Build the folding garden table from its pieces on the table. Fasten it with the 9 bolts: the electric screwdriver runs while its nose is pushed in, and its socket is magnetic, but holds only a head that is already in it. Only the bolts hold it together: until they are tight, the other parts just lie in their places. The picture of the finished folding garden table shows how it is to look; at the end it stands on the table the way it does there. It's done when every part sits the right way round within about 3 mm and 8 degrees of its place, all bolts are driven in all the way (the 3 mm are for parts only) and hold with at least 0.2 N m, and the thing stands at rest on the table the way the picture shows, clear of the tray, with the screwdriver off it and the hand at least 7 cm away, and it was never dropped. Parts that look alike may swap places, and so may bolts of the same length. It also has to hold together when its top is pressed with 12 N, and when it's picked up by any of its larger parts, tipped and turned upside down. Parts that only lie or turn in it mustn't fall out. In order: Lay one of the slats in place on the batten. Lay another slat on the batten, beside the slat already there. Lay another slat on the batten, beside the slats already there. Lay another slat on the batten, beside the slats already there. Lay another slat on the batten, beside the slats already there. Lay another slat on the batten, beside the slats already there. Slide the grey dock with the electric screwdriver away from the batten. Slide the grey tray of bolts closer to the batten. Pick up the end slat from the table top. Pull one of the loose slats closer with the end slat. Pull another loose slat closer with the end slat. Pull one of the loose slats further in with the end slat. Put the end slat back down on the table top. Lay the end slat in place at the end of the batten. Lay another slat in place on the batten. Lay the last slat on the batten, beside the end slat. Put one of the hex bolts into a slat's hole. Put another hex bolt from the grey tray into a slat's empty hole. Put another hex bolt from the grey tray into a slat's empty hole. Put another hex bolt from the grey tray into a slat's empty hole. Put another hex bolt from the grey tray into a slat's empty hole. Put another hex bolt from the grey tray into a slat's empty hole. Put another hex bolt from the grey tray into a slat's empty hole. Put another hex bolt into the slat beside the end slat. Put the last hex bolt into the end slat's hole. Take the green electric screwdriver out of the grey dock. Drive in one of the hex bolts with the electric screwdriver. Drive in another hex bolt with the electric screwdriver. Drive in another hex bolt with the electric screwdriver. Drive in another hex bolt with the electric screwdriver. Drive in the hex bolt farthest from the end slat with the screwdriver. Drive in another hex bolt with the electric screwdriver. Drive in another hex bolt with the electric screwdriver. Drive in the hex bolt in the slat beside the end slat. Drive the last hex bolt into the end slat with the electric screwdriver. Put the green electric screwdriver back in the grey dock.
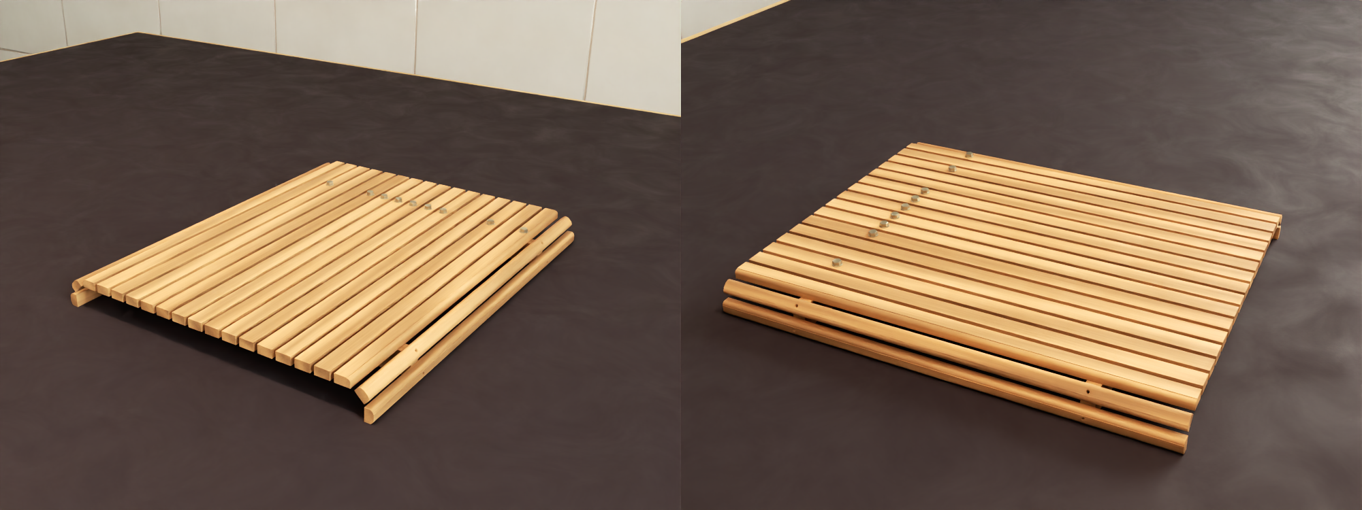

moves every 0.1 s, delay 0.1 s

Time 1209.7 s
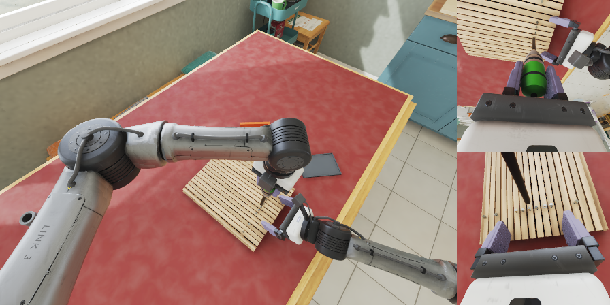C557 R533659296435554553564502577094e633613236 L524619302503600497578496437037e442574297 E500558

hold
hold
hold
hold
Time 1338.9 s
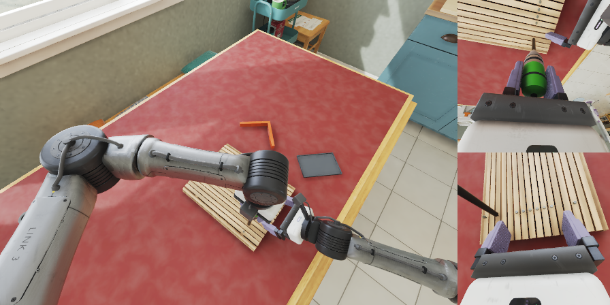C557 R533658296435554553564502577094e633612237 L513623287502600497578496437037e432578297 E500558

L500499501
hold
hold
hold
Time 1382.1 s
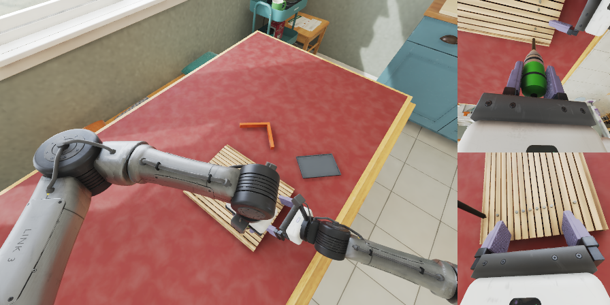C557 R533660296435554553564502577094e633613236 L509625282503600497578496437037e428580296 E500558

hold
L500500500
L500501500
L500502500
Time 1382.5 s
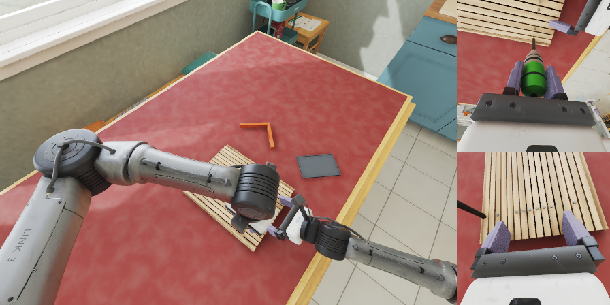C557 R533660296435554553564502577094e633613236 L509625282503600497578496437037e428580296 E500558

L499503500
L499504500
hold
L500504500
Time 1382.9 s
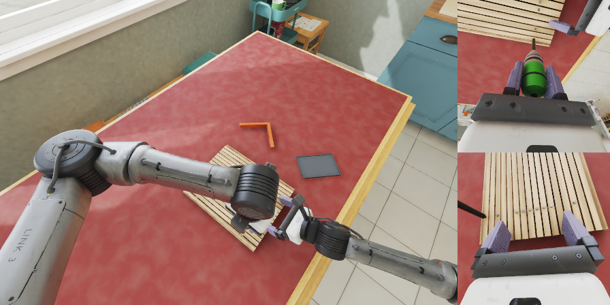C557 R533660296435554553564502577094e633613236 L509625282503600497577496437037e428581296 E500558

hold
hold
hold
hold
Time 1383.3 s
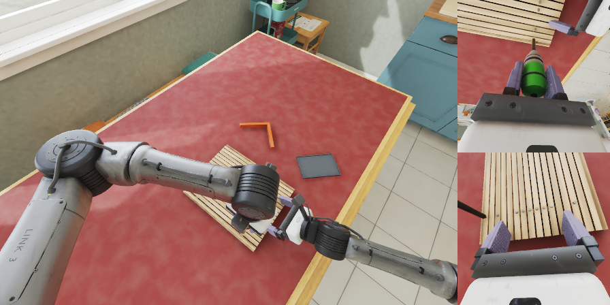C557 R533660296435554553564502577094e633613236 L509625282502600497577496437037e428581296 E500558

hold
L499503499
hold
hold
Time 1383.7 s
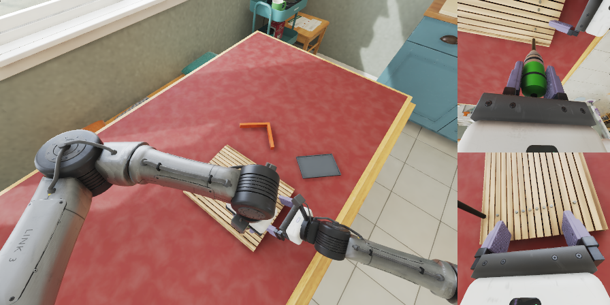C557 R533660296435554553564502577094e633613236 L509626282503600497577496437037e428581296 E500558

L500503500
hold
hold
hold
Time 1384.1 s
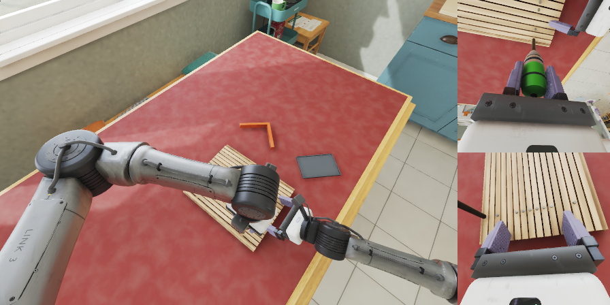C557 R533660296435554553564502577094e633613236 L509626282502600497578496437037e428581296 E500558

hold
hold
hold
hold
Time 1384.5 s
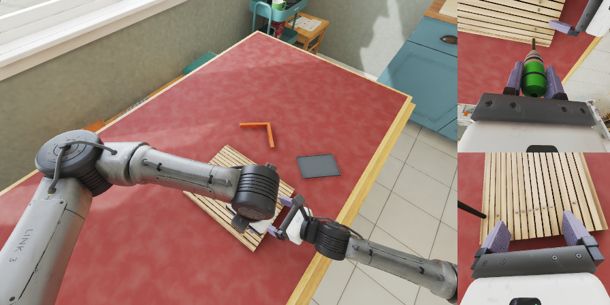C557 R533660296435554553564502577094e633613236 L509626282502600497577496437037e428581296 E500558

hold
hold
L499503499
L499504499
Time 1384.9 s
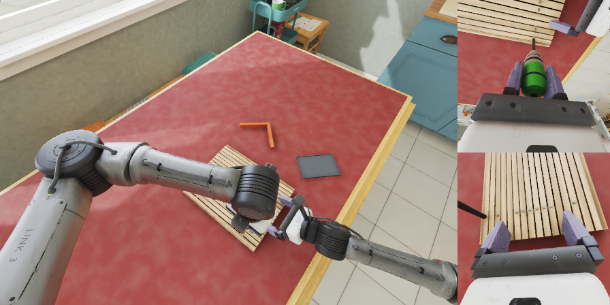C557 R533660296435554553564502577094e633613236 L509626282502600497577496437037e428581296 E500558

hold
L499504500
hold
hold
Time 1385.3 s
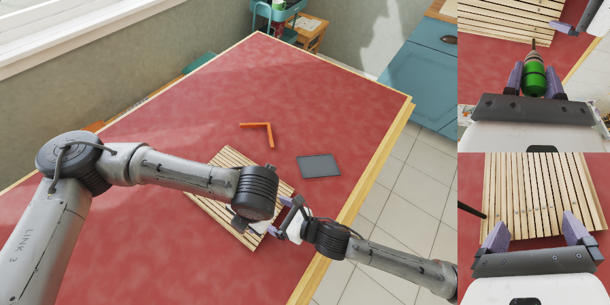C557 R533660296435554553564502577094e633613236 L509626282503600497577496437037e428581296 E500558

hold
hold
hold
L500504500
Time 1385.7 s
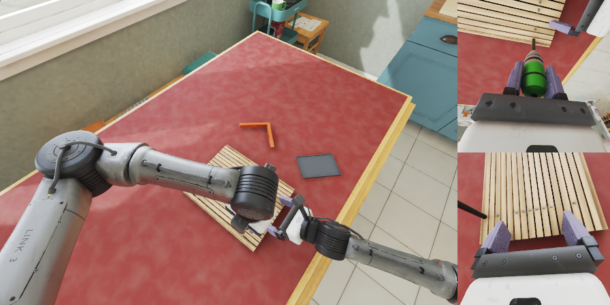C557 R533660296435554553564502577094e633613236 L509626282503600497577496437037e428581296 E500558

hold
hold
hold
L499503499
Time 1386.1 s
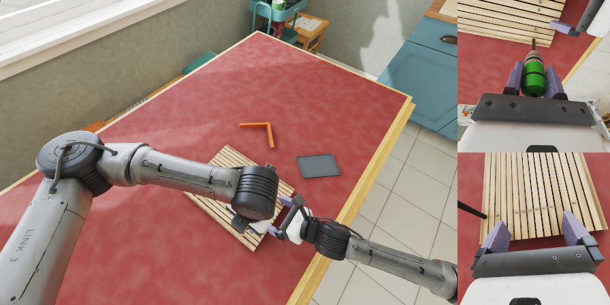C557 R533660296435554553564502577094e633613236 L509627282503600497577496437037e428581296 E500558

hold
hold
hold
L500504500
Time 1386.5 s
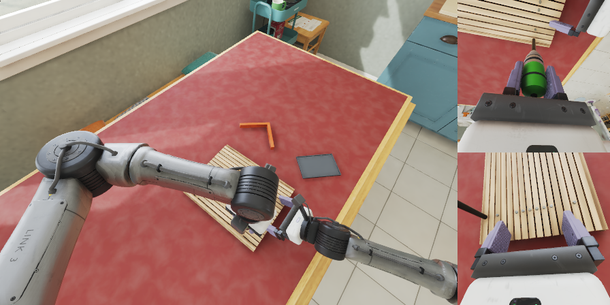C557 R533660296435554553564502577094e633613236 L509627282503600497577496437037e428581296 E500558

hold
hold
hold
hold
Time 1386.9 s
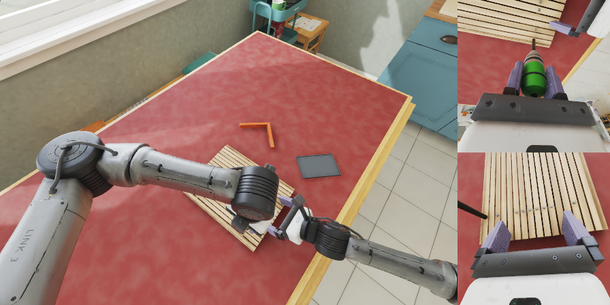C557 R533660296435554553564502577094e633613236 L509627282503600497578496438037e428582296 E500558

hold
hold
L499504499
hold
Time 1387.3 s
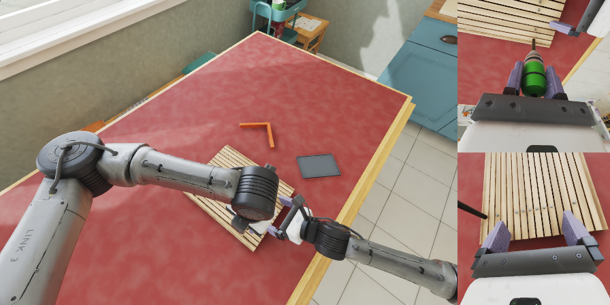C557 R533660296435554553564502577094e633613236 L509627282502600497578496437037e428582296 E500558

hold
hold
hold
hold
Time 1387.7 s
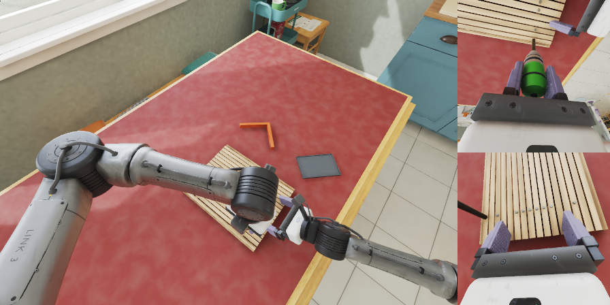C557 R533660296435554553564502577094e633613236 L509627282503600497578496437037e428582296 E500558

hold
hold
hold
hold
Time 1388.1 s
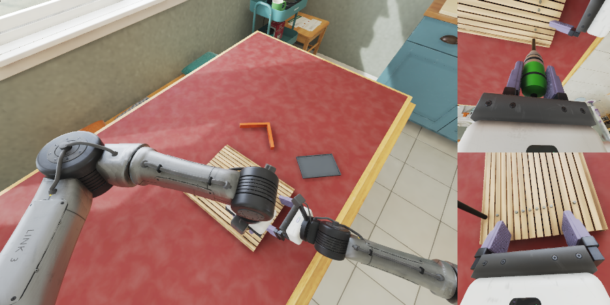C557 R533660296435554553564502577094e633613236 L509627282503600497578496437037e428582296 E500558

hold
hold
hold
hold
